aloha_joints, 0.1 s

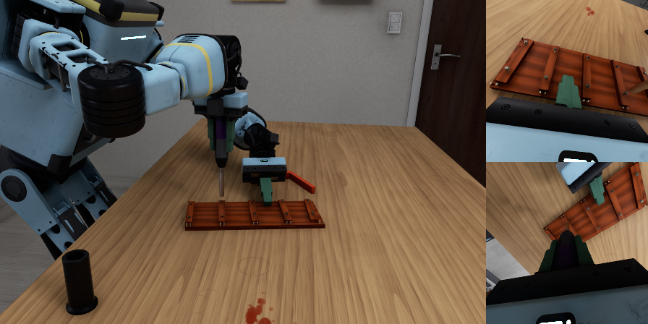R joints 95 45 -70 120 80 -102 -7, 424 -188 164, 0 1 -100, 98 -20 0, 30. L joints 73 5 -71 67 -96 32 -45, 532 -165 23, 17 -85 -50, -98 -19 -1, 0. Torso joints 420. Base. Camera 581 -1079 431, -11 94 -32, 99 12 1
[1.269, 0.089, -1.236, 1.170, -1.682, 0.565, -0.785, 0.00, 1.651, 0.786, -1.213, 2.101, 1.402, -1.772, -0.116, 0.27, 0.420, 0.000, 0.000, 0.000]

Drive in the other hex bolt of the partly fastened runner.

[1.268, 0.080, -1.249, 1.139, -1.688, 0.578, -0.785, 0.00, 1.646, 0.790, -1.215, 2.098, 1.396, -1.768, -0.125, 0.00, 0.419, 0.000, 0.000, 0.000]
